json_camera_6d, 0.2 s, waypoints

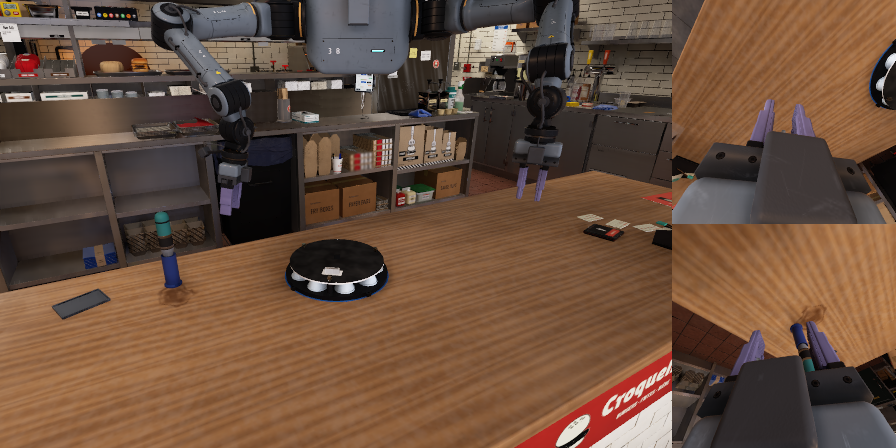R -286 -47 1095, -16 94 31, -7 30 -95, 62. L 453 -70 952, -3 94 33, -88 -19 45, 28. Base. Camera 597, 0 -92 -38
{"right": {"position": [-0.286, -0.047, 1.095], "rotation": [0.984, 0.176, -0.016, -0.069, 0.300, -0.952], "gripper": 0.062}, "left": {"position": [0.453, -0.070, 0.952], "rotation": [-0.482, 0.272, -0.833, -0.876, -0.185, 0.446], "gripper": 0.028}, "base": [0.000, 0.000, 0.000]}

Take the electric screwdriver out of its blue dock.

{"right": {"position": [-0.335, -0.057, 1.082], "rotation": [0.993, 0.108, 0.035, -0.002, 0.329, -0.944], "gripper": 0.062}, "left": {"position": [0.453, -0.070, 0.952], "rotation": [-0.482, 0.273, -0.833, -0.876, -0.185, 0.446], "gripper": 0.028}, "base": [0.000, 0.000, 0.000]}
